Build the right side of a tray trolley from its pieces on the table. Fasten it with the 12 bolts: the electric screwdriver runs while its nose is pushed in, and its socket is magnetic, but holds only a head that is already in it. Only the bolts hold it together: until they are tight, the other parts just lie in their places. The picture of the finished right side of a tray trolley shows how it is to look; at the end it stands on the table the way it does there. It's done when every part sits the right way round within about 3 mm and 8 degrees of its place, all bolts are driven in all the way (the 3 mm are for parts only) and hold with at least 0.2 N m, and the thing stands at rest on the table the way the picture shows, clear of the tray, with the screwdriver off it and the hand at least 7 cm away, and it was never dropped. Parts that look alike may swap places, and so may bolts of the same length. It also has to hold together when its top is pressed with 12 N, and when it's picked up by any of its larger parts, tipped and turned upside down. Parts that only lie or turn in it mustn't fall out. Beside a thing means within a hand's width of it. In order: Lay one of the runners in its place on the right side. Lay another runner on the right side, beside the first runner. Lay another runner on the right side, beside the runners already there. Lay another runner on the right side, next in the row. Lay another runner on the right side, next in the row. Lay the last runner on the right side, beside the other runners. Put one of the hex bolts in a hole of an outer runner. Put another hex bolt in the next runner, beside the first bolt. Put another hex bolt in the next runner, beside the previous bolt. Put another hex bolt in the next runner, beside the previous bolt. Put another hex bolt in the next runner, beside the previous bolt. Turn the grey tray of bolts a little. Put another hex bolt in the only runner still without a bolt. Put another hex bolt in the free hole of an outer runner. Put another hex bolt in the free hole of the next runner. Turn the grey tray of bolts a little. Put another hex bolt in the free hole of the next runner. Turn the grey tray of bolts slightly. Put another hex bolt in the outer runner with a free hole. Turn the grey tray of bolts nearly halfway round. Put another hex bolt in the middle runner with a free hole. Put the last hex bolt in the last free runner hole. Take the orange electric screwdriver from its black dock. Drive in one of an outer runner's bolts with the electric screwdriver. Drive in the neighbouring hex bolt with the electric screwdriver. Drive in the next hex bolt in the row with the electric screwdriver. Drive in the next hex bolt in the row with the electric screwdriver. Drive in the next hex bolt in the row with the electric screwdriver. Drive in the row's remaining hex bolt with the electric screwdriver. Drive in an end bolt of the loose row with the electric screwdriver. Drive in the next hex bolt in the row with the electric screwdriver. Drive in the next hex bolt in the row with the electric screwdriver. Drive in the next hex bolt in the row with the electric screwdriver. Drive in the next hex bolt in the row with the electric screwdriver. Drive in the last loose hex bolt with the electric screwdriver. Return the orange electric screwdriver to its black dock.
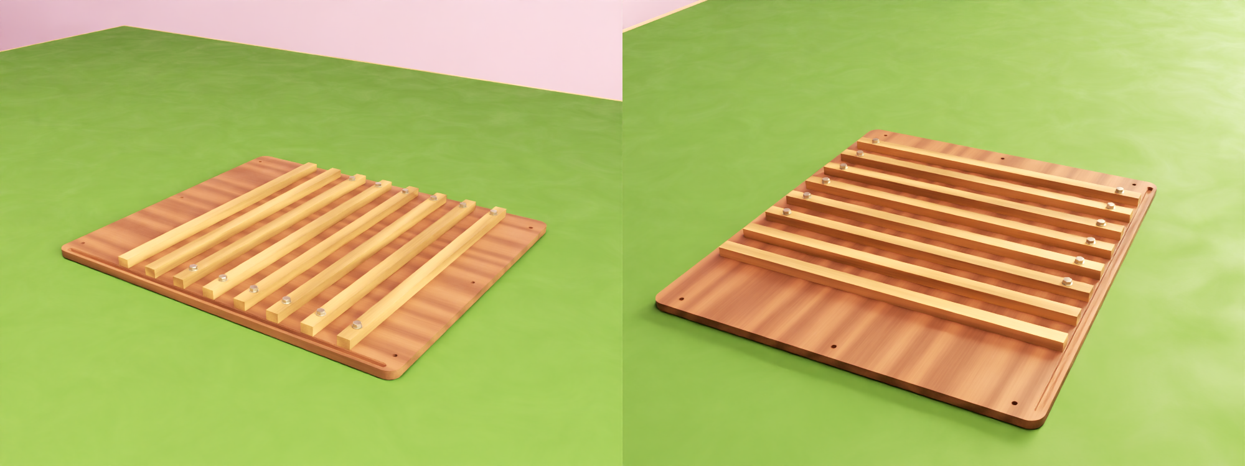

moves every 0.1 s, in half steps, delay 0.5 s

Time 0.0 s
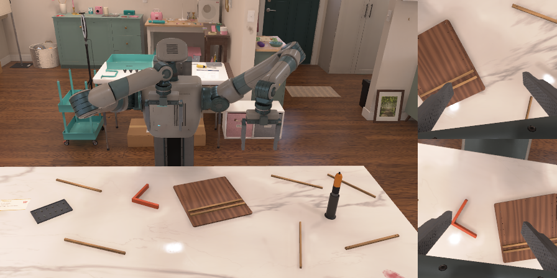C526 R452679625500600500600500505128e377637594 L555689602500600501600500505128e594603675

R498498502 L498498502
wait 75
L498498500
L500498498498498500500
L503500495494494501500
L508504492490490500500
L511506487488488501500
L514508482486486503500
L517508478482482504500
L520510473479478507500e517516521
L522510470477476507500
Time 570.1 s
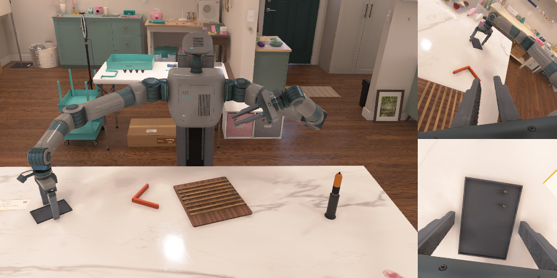C526 R334752569501600501436500576118e343677653 L526657603409542497467435569025e629676663

R480478513464450486460
R478482511460446485460
R478484511456444487460
R477484509453444490471
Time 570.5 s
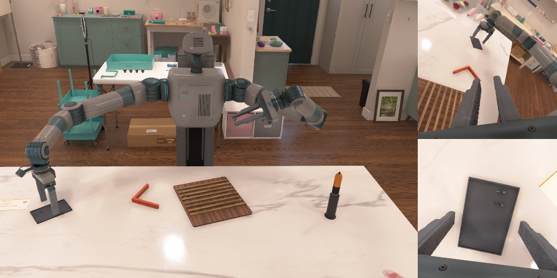C526 R333746569504600496430506571118e340675656 L526657603409542497467435569025e629676663

R478486511450444495500
R478488511446446498500
R478490513445448500500
R477492516443452503500
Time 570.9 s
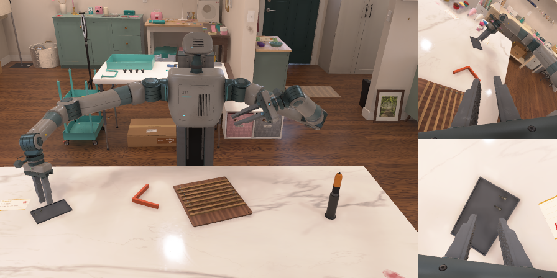C526 R329742571516596477413525543029e331675669 L526657603409542497467435569025e629676663

R477494516442454505500
R477496516441456509500
R477498516439460512500
R476502514441464511500
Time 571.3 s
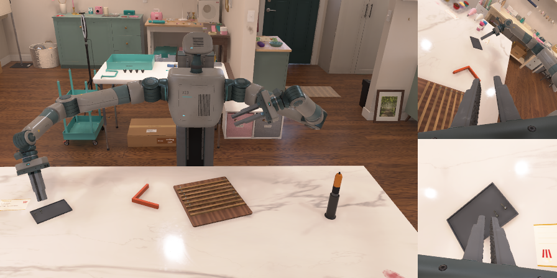C526 R325741572531584456406535500010e325676683 L526657603409542497467435569025e629676663

R478508511449472512500
R483514508459478509500
R491518506471486507500
R499520504482492504500
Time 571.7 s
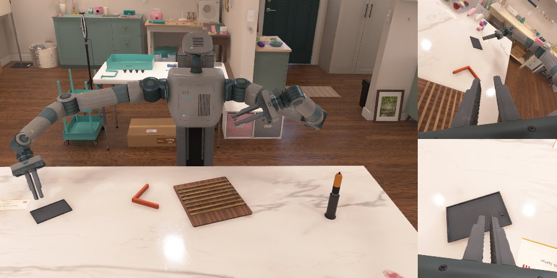C526 R321740575543567439411524462010e322678693 L526657603409542497467435569025e629676663

R501516504
R503512503
R502508502
hold
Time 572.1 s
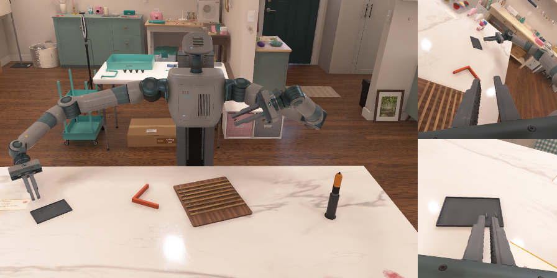C526 R316742576551550430418504443010e322683695 L526657603409542497467435569025e629676663

hold
hold
hold
hold
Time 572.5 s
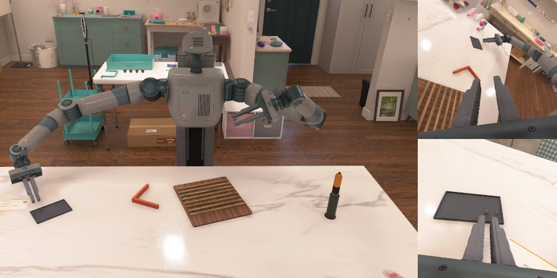C526 R316746577552547428419500441010e323687695 L526657603409542497467435569025e629676663

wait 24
R507496494
R515496484
R526498471498498500500
R536498459
R537502457
R534504461
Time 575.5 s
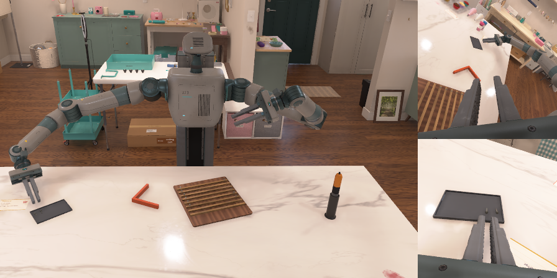C526 R316746576552547429419500441010e323687694 L526657603409542497467435569025e629676663

R523508476500500502500
R514510489
R507508496
R504506499
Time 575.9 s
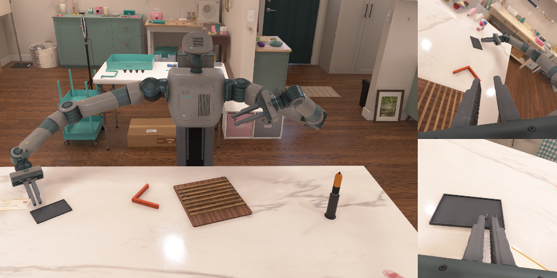C526 R320746572553546429420500441010e324689691 L526657603409542497467435569025e629676663

R502502502
hold
hold
hold
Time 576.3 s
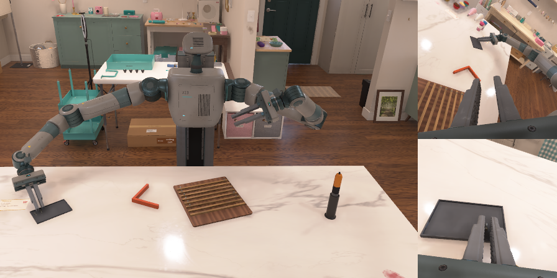C526 R324748566552547429420500440010e326692687 L526657603409542497467435569025e629676663

R502498502500500500490
hold
hold
hold
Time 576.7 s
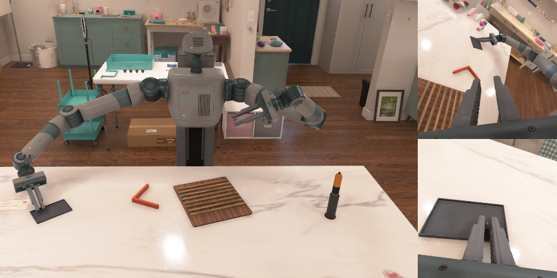C526 R325750566552547429420500440010e326692687 L526657603409542497467435569025e629676663

hold
hold
hold
hold
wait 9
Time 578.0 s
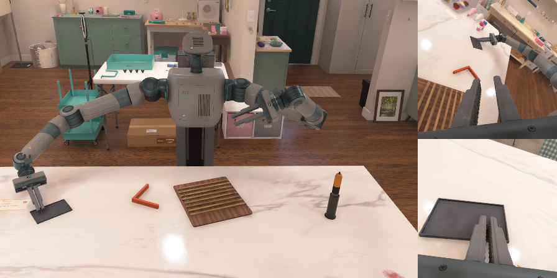C526 R325750566552547429420500441006e326692687 L526657603409542497467435569025e629676663

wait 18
R502494502
R502488502e499490496
R509480502
R520474499504502499500
R540472497508504498500
R563472496514506497500
R587476495518508496500
R607480494521510495500
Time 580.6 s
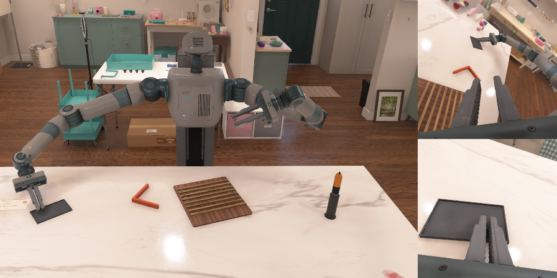C526 R325749566552547429420500441006e326692687 L526657603409542497467435569025e629676663

R620484495523512495500
R624486496525514494500
R627488500525514494500
R629488499525516494500
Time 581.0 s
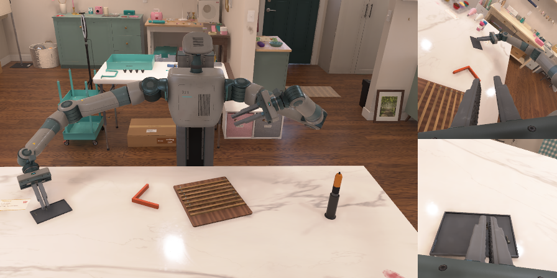C526 R333745565551551430418504443006e324687689 L526657603409542497467435569025e629676663

R632490503525516494500
R632488505525516494500
R631488507525518494500e520490444
R629490508526518496500
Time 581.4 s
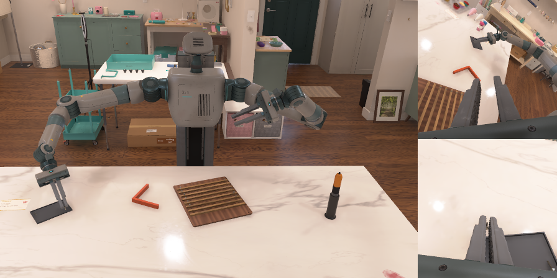C526 R354743564547559435414515451006e323681691 L526657603409542497467435569025e629676663

R627492510526520496500
R627492516526520496500
R625492519526520496500e540502421
R626494521526520498500
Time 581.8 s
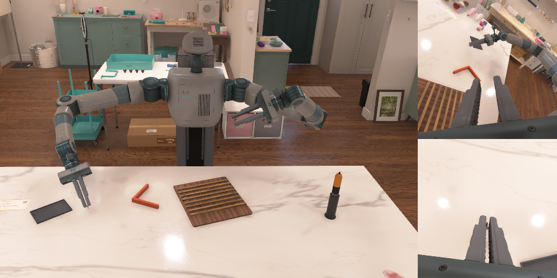C526 R378741564543568441410525463006e324678685 L526657603409542497467435569025e629676663

R624494523524520499500
R625494527524522499500
R624496529524522499500
R624496531523522501500e578500409
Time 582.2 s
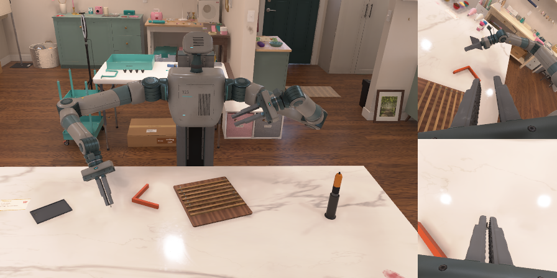C526 R401740566538576447407531479006e329678674 L526657603409542497467435569025e629675663

R623496534523522501500
R623496538521522501500
R622498540521524501500e599500412
R620494542521524503500
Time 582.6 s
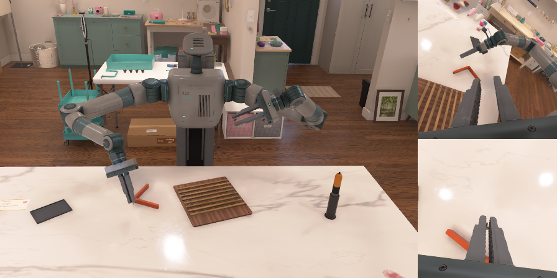C526 R424739571532584455406534497006e338678659 L526657603409542497467435569025e629676662

R619492547521524503500
R618492551521524503500
R615494554521524503500
R613494554519524504500e620494442
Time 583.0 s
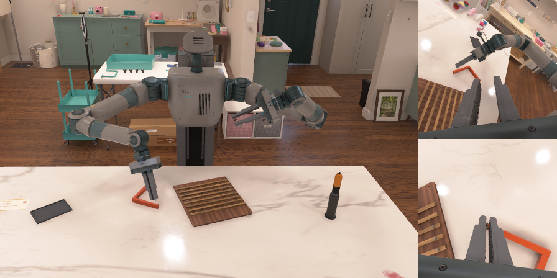C526 R447739577526589463407533515006e353679643 L526657603409542497467435569025e629675663

R612496559519524504500
R612498561518524506500
R613498563518524506500
R613500565516524507500
